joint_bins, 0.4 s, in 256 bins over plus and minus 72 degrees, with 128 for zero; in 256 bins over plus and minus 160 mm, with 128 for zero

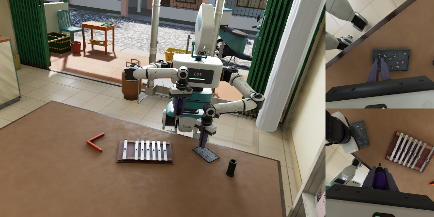R joints 98 36 -81 120 -78 98 69, 352 -114 977, 1 0 -100, 29 -96 0, 31. L joints 79 23 -96 101 -102 82 -146, 411 55 791, 0 0 -100, 71 71 0, 9. Torso joints 326. Base. Camera 1704 -251 1703, -89 3 -46, -2 100 9

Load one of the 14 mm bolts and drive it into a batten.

128 128 128 128 128 128 128 41 126 129 126 129 125 126 129 19 128 128 128 128
